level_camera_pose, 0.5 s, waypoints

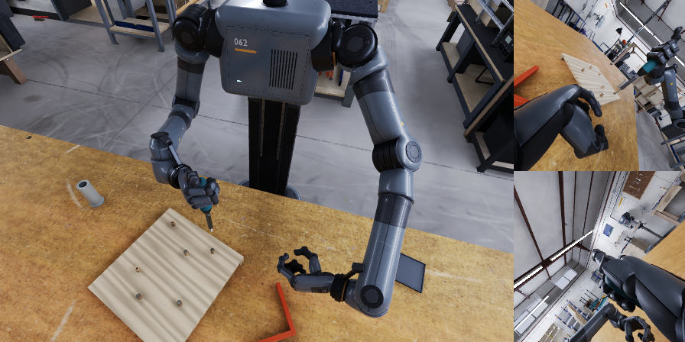R -63 452 344, 97 -23 -6, -9 -16 -98, 0, tips 69 94 79, 24 40 81, 6 37 76, -12 30 67. L 102 678 279, -40 22 89, 89 -16 44, 6, tips 17 -30 107, 25 -62 108, 6 -44 73, -13 -40 65. Base. Camera 1542, 1 76 65, 100 -2 0
R484613336597477494491484402000t500500500i500500500m500500500r500500500 L526669320460522589589484544006t500500500i500500500m500500500r500500500 B500500500

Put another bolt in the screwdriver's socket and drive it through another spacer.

R454619350597477510506483402000t498502501i500499494m500502495r500503495 L556673320468569565591503542005t500499501i500501501m500500502r500500502
